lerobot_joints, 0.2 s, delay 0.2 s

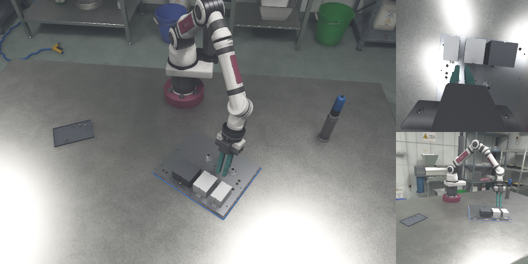R joints -31 40 98 -37 41 70, 431 183 80, 27 -14 -95, -49 -87 -1, 11. Camera 1034 167 965, -65 -7 -76, -10 99 0
{"j1.pos": -30.6, "j2.pos": 40.1, "j3.pos": 98.0, "j4.pos": -37.3, "j5.pos": 41.3, "j6.pos": 70.5, "grip.pos": 14}

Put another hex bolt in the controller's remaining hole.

{"j1.pos": -20.3, "j2.pos": 29.2, "j3.pos": 115.6, "j4.pos": -37.1, "j5.pos": 30.4, "j6.pos": 64.0, "grip.pos": 14}
